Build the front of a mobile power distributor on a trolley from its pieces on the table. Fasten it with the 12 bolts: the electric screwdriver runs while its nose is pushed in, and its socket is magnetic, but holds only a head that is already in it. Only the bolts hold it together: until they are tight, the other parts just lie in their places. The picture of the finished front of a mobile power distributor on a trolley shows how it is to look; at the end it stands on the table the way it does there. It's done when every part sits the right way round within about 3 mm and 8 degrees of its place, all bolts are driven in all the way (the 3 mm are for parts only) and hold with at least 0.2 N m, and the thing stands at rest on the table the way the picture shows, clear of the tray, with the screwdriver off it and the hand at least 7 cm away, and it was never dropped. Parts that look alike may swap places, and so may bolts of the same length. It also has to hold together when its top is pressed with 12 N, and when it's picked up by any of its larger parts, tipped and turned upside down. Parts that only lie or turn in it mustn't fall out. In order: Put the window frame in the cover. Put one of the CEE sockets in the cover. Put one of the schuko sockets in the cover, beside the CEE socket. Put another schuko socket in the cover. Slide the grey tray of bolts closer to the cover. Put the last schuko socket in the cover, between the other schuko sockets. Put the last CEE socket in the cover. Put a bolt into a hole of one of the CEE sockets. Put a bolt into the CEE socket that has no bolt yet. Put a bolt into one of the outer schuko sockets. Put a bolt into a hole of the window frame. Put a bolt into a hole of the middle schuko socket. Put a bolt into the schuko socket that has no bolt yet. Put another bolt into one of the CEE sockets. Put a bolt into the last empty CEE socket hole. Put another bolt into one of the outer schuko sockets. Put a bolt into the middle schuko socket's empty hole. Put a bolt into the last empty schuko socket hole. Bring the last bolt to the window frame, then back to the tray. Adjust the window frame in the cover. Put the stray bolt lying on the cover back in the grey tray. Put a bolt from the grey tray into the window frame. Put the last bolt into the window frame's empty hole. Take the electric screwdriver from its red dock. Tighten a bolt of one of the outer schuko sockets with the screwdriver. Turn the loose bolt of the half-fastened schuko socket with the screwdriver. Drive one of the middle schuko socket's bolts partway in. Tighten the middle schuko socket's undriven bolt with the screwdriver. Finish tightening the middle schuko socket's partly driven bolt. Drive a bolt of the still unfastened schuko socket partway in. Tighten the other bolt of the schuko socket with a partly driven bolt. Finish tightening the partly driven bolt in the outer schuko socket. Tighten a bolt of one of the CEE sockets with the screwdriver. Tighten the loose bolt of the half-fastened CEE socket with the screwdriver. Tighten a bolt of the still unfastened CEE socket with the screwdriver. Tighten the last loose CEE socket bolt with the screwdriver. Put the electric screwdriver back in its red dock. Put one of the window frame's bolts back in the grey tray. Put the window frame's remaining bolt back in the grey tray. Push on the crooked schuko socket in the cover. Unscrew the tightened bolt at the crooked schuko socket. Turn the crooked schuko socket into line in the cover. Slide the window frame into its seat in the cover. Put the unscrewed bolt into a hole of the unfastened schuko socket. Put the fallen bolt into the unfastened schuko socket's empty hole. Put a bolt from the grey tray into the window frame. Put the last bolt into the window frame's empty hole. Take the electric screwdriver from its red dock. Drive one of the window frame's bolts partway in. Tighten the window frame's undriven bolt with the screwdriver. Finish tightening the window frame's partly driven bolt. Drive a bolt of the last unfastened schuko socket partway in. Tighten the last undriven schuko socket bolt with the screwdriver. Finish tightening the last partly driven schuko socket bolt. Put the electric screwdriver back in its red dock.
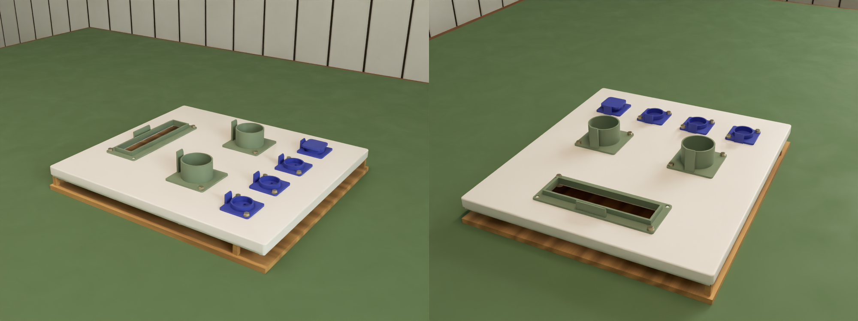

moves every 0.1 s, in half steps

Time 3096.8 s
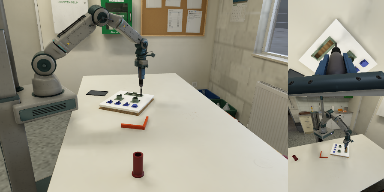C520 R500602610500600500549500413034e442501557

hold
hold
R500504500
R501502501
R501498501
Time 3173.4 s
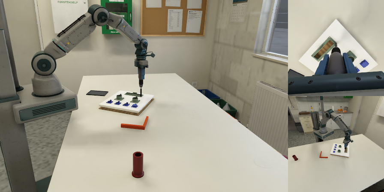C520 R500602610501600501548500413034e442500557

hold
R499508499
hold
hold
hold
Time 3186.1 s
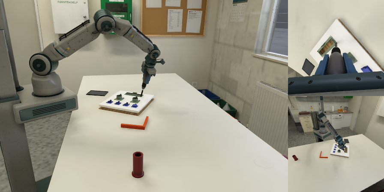C520 R507604597480591537544542420034e454508530

R500492500
R499484499
R492468494497500500500
R482454484493502498500
R469444469486506494500
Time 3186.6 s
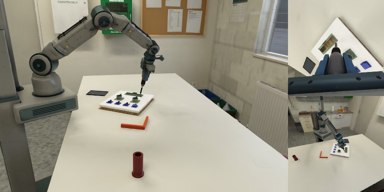C520 R505597595482592534543539419034e451503530

R449442454479508489500
R436450442474510486500e414412501
R428466433469512485500
R428484431468512486500
R433502436471510489500
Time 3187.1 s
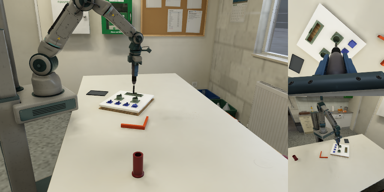C520 R488588579497599511538512408034e429483532

R447514448476508492500
R465516465482506495500
R481510479489504497500
R490504493
R499500496
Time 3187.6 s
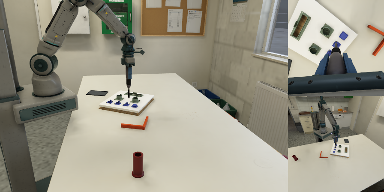C520 R481591573501600500535500406034e421478535

hold
hold
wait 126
R500500500
R500508500
R500520500
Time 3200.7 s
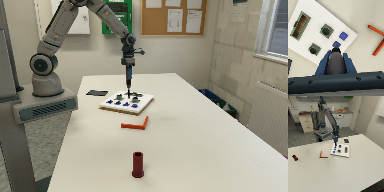C520 R481592573501600500535500406034e422478535

R500530500
R500534500
R499526499
R499516499
hold
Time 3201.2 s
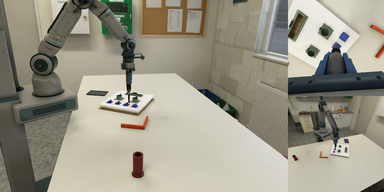C520 R481599572500600500535500406034e426481536

R500500500
hold
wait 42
R501500499
hold
R503502500
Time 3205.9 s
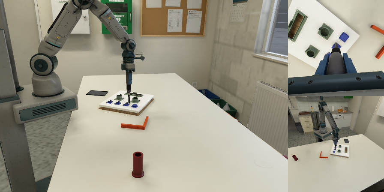C520 R481600572500600500535500406034e426481536

R501504501
R500504500
R497502500499486499500
R497500500501464499500
R500500500500448500500
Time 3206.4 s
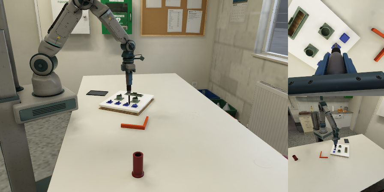C520 R481601573501600500545500411034e427481535

R501500499500442500500e514506476
R500500500500442500500
R499500499500442500500
R499500499499442499500
R500500500499442499500
